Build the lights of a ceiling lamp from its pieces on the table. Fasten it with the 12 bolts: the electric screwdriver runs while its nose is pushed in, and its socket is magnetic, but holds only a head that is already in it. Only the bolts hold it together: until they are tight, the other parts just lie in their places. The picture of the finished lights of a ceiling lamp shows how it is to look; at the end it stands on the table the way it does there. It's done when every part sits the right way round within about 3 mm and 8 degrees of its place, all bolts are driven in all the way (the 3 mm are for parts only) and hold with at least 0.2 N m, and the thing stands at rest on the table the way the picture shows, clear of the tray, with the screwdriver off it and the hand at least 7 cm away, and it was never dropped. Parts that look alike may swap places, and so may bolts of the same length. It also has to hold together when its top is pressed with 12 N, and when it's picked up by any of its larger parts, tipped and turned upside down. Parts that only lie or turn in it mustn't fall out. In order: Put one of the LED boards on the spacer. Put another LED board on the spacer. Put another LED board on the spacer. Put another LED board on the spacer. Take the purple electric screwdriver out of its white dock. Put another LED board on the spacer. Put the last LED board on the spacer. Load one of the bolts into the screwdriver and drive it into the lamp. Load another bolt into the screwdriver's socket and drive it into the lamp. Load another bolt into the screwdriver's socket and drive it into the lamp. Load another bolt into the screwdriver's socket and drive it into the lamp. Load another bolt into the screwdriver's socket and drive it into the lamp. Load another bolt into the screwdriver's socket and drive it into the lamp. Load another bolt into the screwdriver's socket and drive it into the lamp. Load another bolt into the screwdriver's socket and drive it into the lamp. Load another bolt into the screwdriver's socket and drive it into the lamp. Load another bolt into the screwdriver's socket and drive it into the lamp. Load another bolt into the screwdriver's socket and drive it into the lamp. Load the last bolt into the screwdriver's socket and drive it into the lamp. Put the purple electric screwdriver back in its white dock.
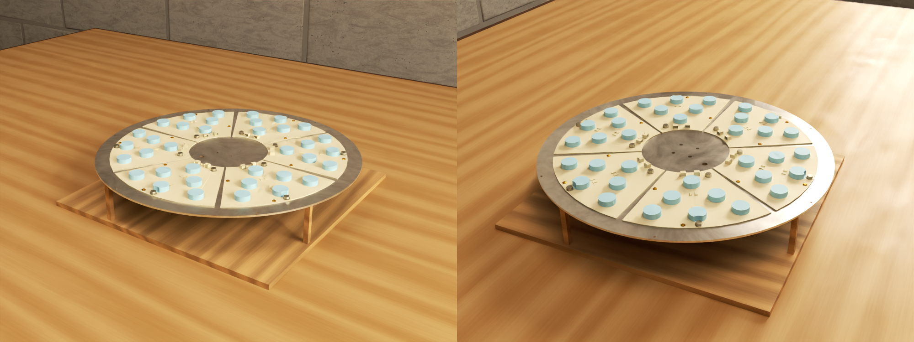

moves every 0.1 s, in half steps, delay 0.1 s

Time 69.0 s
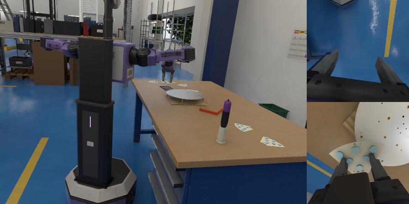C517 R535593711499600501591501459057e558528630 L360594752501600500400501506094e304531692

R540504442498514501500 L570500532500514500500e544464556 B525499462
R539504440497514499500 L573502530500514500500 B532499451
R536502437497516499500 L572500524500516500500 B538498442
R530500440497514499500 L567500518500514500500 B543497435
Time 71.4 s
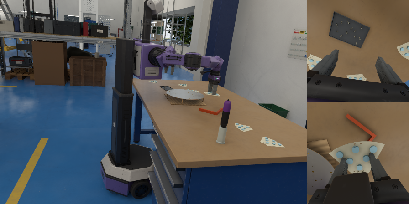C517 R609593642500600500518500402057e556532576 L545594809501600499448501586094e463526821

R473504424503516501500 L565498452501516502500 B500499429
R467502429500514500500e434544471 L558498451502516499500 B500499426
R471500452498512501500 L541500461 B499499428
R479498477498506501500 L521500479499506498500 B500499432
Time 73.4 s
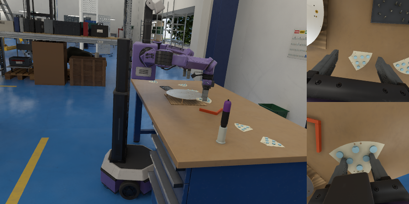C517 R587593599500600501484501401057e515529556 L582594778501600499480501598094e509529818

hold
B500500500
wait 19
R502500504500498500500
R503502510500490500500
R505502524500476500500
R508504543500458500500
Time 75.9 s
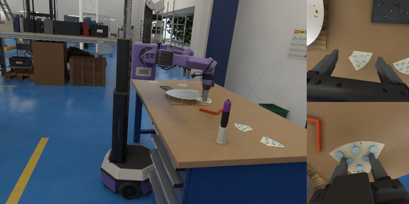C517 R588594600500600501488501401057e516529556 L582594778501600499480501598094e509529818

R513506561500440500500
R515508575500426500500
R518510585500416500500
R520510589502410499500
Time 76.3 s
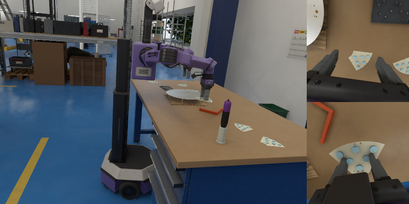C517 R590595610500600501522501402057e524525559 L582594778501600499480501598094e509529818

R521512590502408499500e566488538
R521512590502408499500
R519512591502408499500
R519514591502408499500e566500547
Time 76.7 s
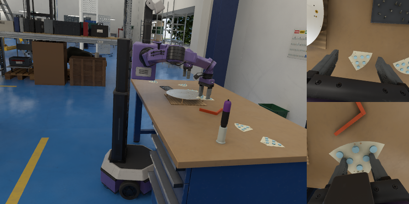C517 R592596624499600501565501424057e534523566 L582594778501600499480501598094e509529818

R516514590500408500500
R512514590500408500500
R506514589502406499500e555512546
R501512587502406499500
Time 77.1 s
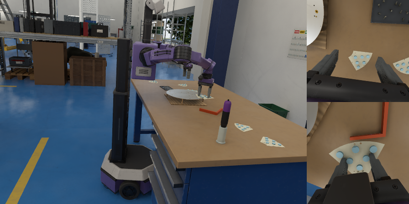C517 R594598635498600500590501457057e541523571 L582594778501600499480501598094e509528818

R496512585502408499500
R489510581502408499500e539518543
R483510578502408499500
R476508577500408500500
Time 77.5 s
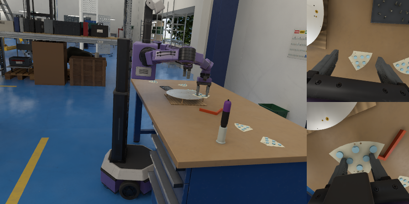C517 R593600648499600500600501504057e548525578 L582594778501600499480501598094e509528818

R473506576500408500500e532518538
R468508574500408500500
R463510573502408499500
R457510571502408499500
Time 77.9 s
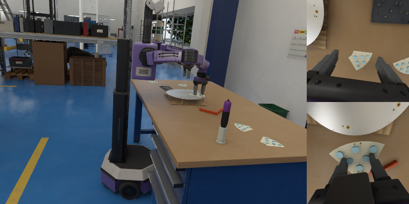C517 R588602660499600499584502555057e555528586 L582594778501600499480501598094e509528818

R449510568502408499500e522522536
R445506568500408500500
R438506564500408500500
R432506565500406500500e522522538
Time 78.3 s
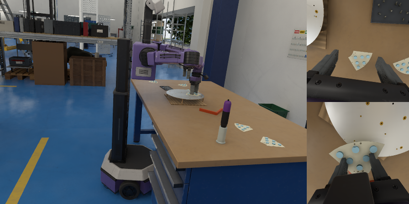C517 R580603670499600499549501587057e558531592 L582594778501600499480501598094e509529818

R429508563500408500500
R427510564500408500500
R429508563500408500500e521524546
R429506563500408500500
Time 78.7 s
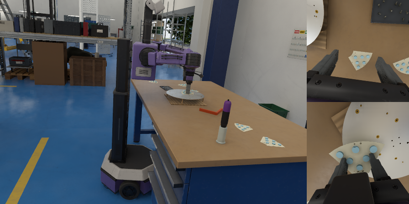C517 R570604679500600498502502600057e561533598 L582594778501600499480501598094e509529818

R429504563503408501500
R430506562502408499500e518528554
R437516556500416500500
R450532543500434500500
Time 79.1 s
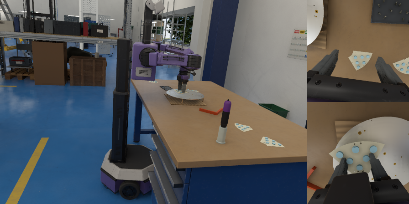C517 R560605688501600499456501590057e564537606 L582594778501600499480501598094e509529818

R465544529500456500500
R482540513501476502500
R491530504e500528504
Le500496500
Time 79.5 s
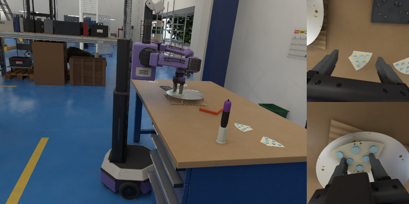C517 R556611692500600499440501580057e565541610 L582594778501600499480501598094e509529818

hold
hold
hold
hold
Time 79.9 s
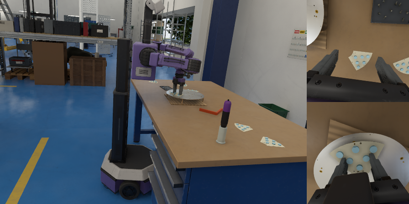C517 R555612692500600499439501579057e565543610 L582594778501600499480501598094e509529818

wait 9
R500504500499498498500
R501506497
R501508497
R501508497
R500508500
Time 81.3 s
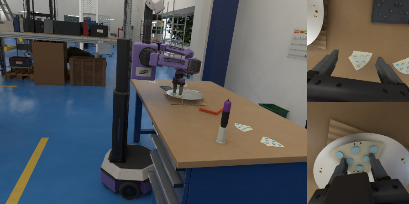C517 R555613691501600499439501579057e565543610 L582594778501600499480501598094e509529818

R500506500
hold
hold
hold
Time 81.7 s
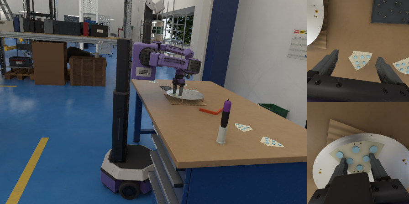C517 R555614691501600499439502579057e565544610 L582594778501600499480501598094e509529818

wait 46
R500500500500500500514 L500500500500500500478
R500500500500500500509 L503502501500506500500
L504504503500514500500
R500490500 L509510504500530500500
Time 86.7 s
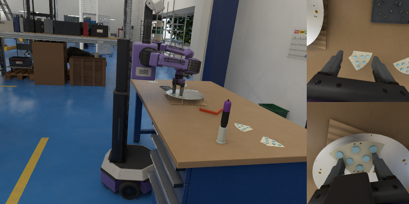C517 R555614691501600499439502579065e565544610 L582594778501600499481501598072e509529817

R500478500e500492496 L514516506500546500500
R510462488500512500500 L521522510500562500500
R521452474498528501500 L524528512500574500500
R537458454499552503500 L529530512500582500500
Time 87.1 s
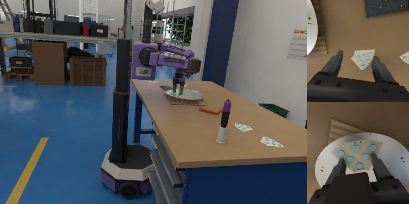C517 R556610690501600499442502582066e564541609 L585597780501600499509501600072e511528817

R547470438498570505500e484468441 L529530512500586500500
R555486427498582505500 L529532512500586500500
R557494422497588508500 L529532512500586500500
R557496422499590507500e473484433 L529534512502588499500
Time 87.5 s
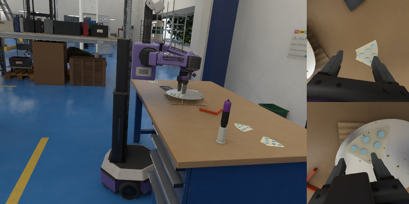C517 R563606682498600498471501596066e563537602 L589601782500600499546501589072e514528816

R558498424499590507500 L530534512502588499500e527510491
R557498427499590507500 L530534514502588499500
R556500425501590506500 L530536514500588500500
R557496427501590506500 L530532514499588498500
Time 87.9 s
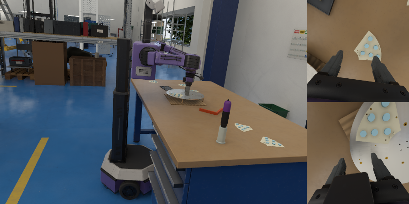C517 R572606670493600500523501597066e557535589 L594607784499600500584501555072e519529814

R556496429503590505500 L530532514499588498500
R556498429504592507500 L530532514499588498500
R557498427504590504500e463494449 L530534516500586500500
R559498426504592504500 L529542517500582500500e528520488
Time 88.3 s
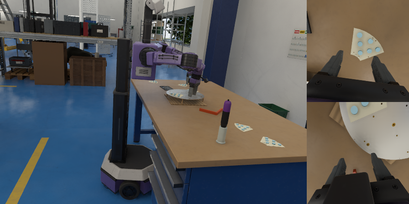C517 R579605661491599505561501579066e553533583 L598611786500600499598501518072e522531813

R561496425504590504500 L526552516502576499500
R561498425506590504500 L519556511501556497500
R559496426506590504500 L511550508501534497500
R561496425505590502500 L504536503499516498500
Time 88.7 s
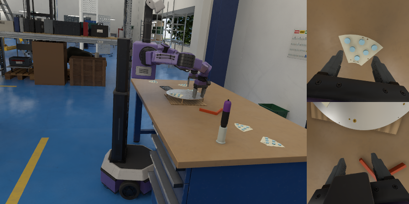C517 R589605650493599512590501543066e548533576 L602619788499600500598501481072e526533811

R560498423505590502500e465500466
R562498422507590501500
R562500422506592499500
R562498424508592498500
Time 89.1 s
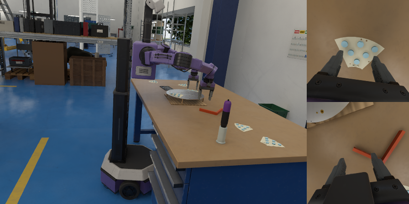C517 R599604638500598518600502491066e541532570 L602622789500600499597500476072e527535810

R565498425505592497500e478500482 L500500500
R566498427507590496500
R567500424504590496500
R568502421504590496500
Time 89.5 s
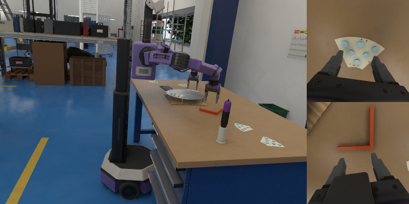C517 R608604628508598519588502452066e539532568 L602622789500600499597500476072e527535810

R567500419504590494500
R565500420504590494500e496500497
R563502421504590494500
R563502421503590492500
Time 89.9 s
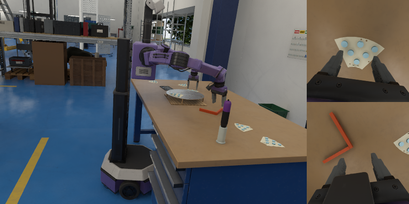C517 R620604615520597514551501414066e538532567 L602622789500600499597500476072e527536810

R562502419503590492500
R562500418500592491500
R561498416500592491500e519496515
R558498415498592492500
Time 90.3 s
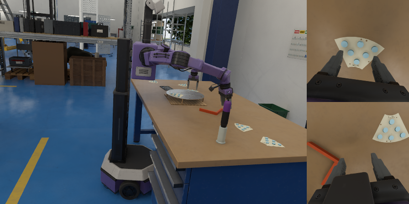C517 R630605603527596503506501400066e540530569 L602622789500600499597500476072e527536810

R558500415498590492500
R556500416498590492500
R554498417496590493500
R551496423496582493500
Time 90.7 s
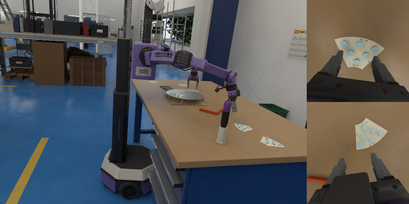C517 R638605591529595491466501406066e543530572 L602622789500600499597500476072e527535810

R545496433496572496500e541506546
R539498444496560496500
R533498454496552497500
R524498468498536496500
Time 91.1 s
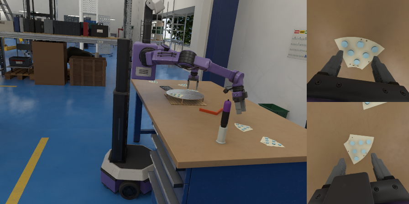C517 R645604580525594478431501428066e551531580 L602622789500600499597500476072e527536810

R515498481499522498500
hold
hold
hold
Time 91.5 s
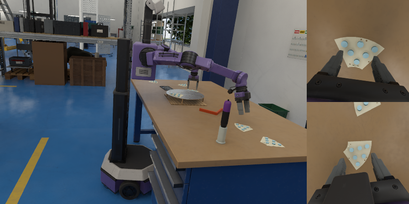C517 R647604577523594475424501435066e553532583 L602622789500600499597500476072e527536810

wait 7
L500502500
L500508500
L500516500
L500524500
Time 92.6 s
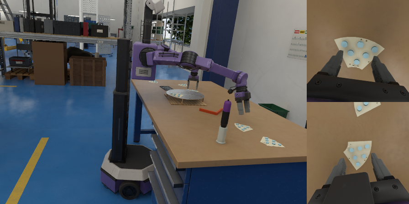C517 R647604577523594475424501435066e553532583 L602623789500600499597500476072e527536810

L499528498
L499524498
L502518499
hold
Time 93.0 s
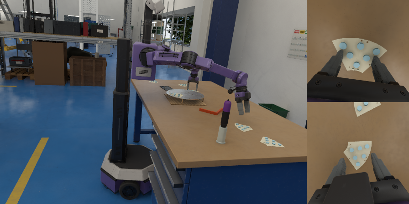C517 R647604577523594475424501435066e553532583 L602627789500600499597500476072e528537810

hold
L500502500
L500500500500500500475
hold
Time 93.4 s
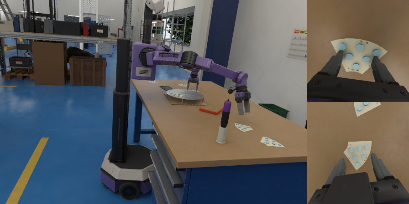C517 R647604577523594475424501435066e553532583 L603627789500600499597500476072e529537809

hold
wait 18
L498490501
L498476501
L497446499
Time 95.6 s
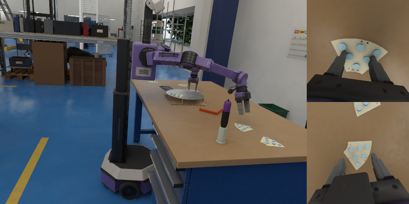C517 R647604577523594475424501435066e553532583 L603627789500600499597500476057e529537809

L497416495
L486396476500496500500
L471390452501492502500
L452410419501484502500
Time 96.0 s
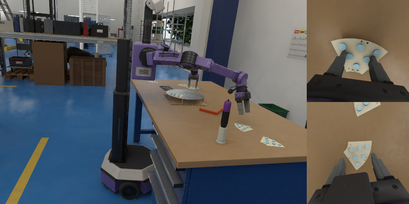C517 R647604577523594475424501435066e553532583 L602617788500600499597499477057e526534811

L440440394501480502500
L430470374499476503500
L428488366499474503500e510486493
L424496361499474503500
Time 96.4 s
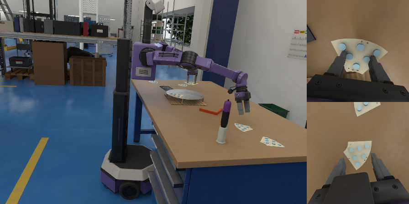C517 R647604577523594475424501435066e553532583 L593606772500600500599500487057e523529812

L422500362498474501500
L420500363498474501500
L420502363498474501500e545478469
L423506364498474501500
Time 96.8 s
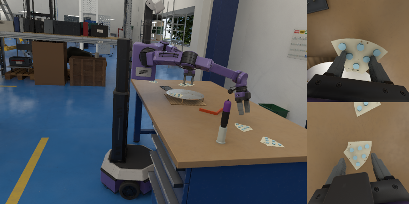C517 R647604577523594475424501435066e553532583 L582606752500600500600500501057e528526809

L427512369498476501500
L440526394498480501500
L459540427498486501500e550504461
L476544461
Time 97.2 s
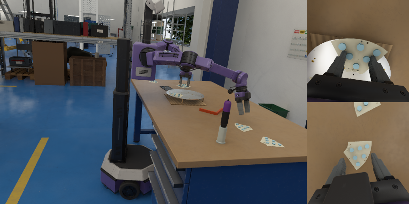C517 R647604577523594475424501435066e553532583 L573607735500600500599500512057e535523803

L488536481
L495522494
L499510498
hold
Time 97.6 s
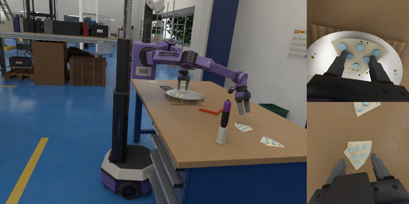C517 R647604577523594475424501435066e553531583 L570613730499600499599501515057e539525800

hold
hold
L500500500
hold
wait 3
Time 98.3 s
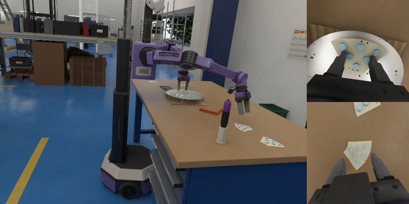C517 R647604577523594475424501435066e553531583 L570613730500600499599501515057e539525800

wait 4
L499502498
L501504497
L501506497
L501506497
L500506500
hold
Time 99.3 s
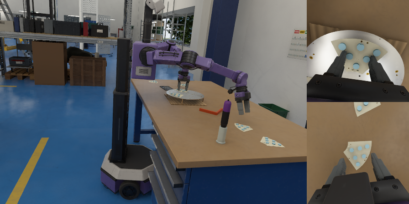C517 R647604577523594475424501435066e553531583 L570614729500600499599501515057e540525800

hold
hold
L500502500
hold
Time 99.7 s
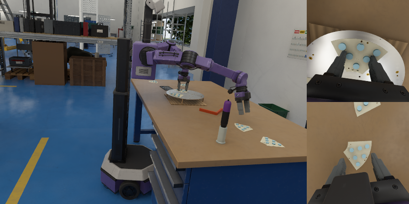C517 R647604577523594475424501435066e553531583 L570614729499600499599501515057e540525800

hold
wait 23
L500502500499500498514
R500512500e500512500 L500502500499500498509
R502526499
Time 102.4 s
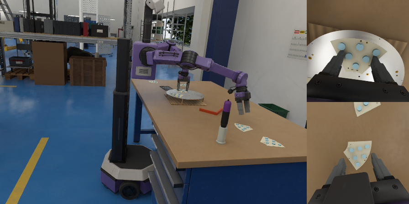C517 R647604577523594475424501435066e553531583 L570614729500600499599501515071e540525800

R502554499 L500492500500500500500
R502580499 L501478502500500500506
R501586497 L503462519500494500500
R501576497 L505450542500488500500
